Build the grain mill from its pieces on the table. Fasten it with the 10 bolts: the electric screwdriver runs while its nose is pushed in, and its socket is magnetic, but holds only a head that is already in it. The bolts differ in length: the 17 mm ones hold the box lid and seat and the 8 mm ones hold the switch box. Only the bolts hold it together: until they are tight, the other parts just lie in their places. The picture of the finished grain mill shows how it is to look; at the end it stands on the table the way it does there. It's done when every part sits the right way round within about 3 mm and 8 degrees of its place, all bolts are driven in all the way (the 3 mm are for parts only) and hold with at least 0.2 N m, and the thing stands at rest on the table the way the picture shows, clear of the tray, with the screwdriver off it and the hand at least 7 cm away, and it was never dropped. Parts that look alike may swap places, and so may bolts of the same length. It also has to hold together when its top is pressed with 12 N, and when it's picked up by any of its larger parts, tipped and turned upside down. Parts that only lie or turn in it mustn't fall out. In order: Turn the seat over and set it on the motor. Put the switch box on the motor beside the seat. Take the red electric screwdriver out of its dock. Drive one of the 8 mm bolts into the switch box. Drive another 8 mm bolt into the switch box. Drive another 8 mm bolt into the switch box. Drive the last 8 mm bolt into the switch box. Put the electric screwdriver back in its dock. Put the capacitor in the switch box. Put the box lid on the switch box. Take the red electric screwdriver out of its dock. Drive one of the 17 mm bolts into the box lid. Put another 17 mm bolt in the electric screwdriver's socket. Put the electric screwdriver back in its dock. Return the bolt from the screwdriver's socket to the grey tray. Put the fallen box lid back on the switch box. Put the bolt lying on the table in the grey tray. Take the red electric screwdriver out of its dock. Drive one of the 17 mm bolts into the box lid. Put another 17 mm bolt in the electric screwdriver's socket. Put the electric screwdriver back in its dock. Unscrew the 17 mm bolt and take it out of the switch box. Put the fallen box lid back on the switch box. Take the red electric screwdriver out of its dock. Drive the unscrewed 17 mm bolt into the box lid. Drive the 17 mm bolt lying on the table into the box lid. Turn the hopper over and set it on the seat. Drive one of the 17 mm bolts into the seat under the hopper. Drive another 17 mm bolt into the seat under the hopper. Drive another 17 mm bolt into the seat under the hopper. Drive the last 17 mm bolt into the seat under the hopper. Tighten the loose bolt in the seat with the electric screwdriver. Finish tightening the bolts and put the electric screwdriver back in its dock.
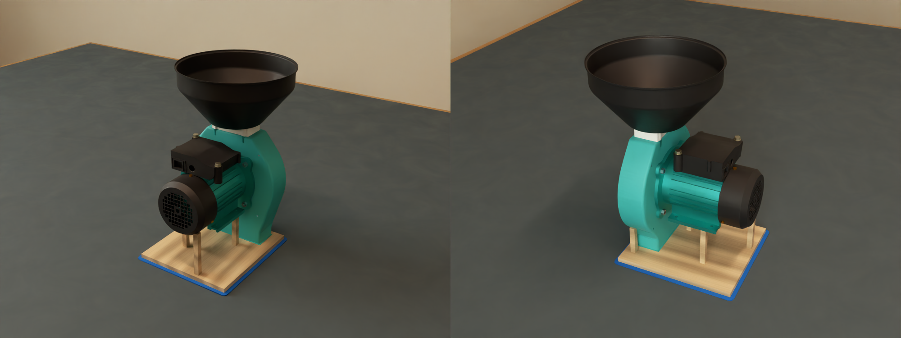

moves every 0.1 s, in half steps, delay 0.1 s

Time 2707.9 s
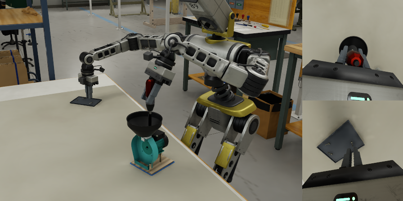C522 R417671676500600500576500435008e477603714 L497612521457587477454501589030e584591515

hold
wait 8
L502500500
hold
L502502500
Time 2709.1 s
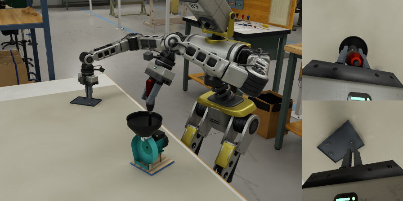C522 R417671676500600500576500435008e477603714 L497612521457587477454501589030e585592515

L500504500
L500504500
L500502500
hold
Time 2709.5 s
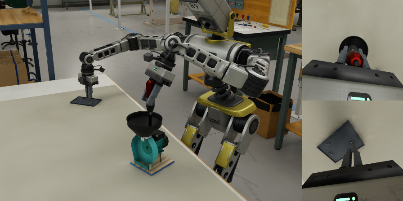C522 R417671676500600500576500435008e477603714 L497613521457587477454501589030e585592515

hold
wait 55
R500510500500502500500 L500502502
R500524500 L500504502
R500530500 L500506502
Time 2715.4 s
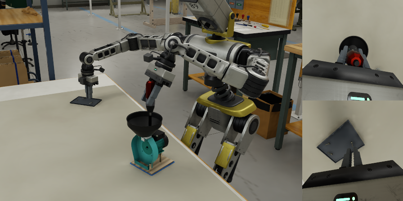C522 R417673675500600500575500434008e477604713 L497614521457587477454501589030e585592515

R500528502 L502506502
R500524500500502500500 L502506500
R500518500
R500514500 L500506500
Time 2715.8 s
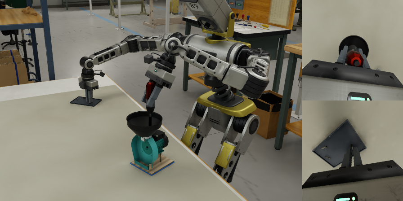C522 R417679676500600500575500434008e477606713 L497614521457587477454501589030e585593515

R500510500
hold
R500502500
hold
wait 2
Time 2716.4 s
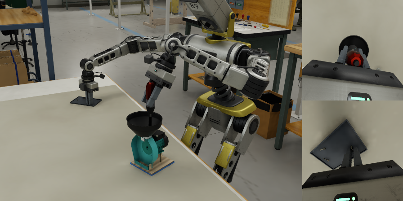C522 R417680676500600500575500433008e476607712 L497614521457587477454501589030e585593515

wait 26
L500502500
L500498500
L500498500
hold
L500498500
L500500500
L500502500
L500504500
hold
